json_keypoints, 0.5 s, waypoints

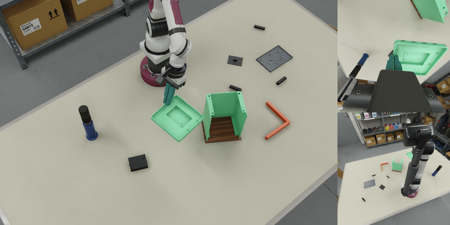R 286 -173 1012, 3 -24 -97, 99 16 -1, 2. Camera 899 -643 2135, -43 33 -84, 61 79 0
{"arm": {"points": [282.1, -144.3, 1128.1, 275.4, -174.8, 1011.7, 296.8, -171.4, 1011.6]}}

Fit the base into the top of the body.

{"arm": {"points": [291.1, -22.9, 1134.1, 302.0, -52.0, 1017.7, 317.5, -38.7, 1017.6]}}
